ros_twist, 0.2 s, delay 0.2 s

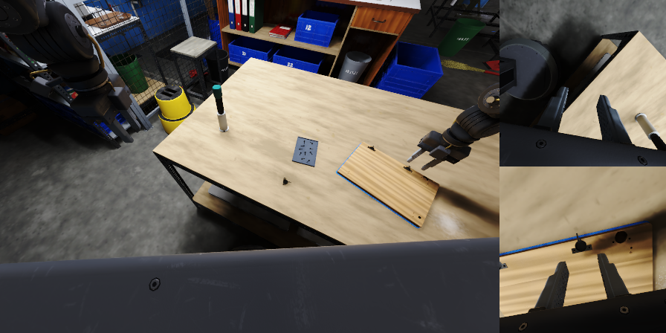R 444 -661 66, 0 0 -100, -75 -67 0, 40. L 448 290 277, 0 1 -100, 100 -6 0, 40. Base. Camera 120 -4 591, 54 -3 -84, -5 -100 0

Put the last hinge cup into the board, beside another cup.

right_twist: {linear: {x: 0.001, y: 0.009, z: -0.001}, angular: {x: 0.00, y: 0.00, z: 0.00}}
right_gripper: {position: 0.054}
left_twist: {linear: {x: 0.000, y: 0.000, z: 0.000}, angular: {x: 0.00, y: 0.00, z: 0.00}}
left_gripper: {position: 0.040}
cmd_vel: {linear: {x: 0.000, y: 0.000}, angular: {z: 0.00}}
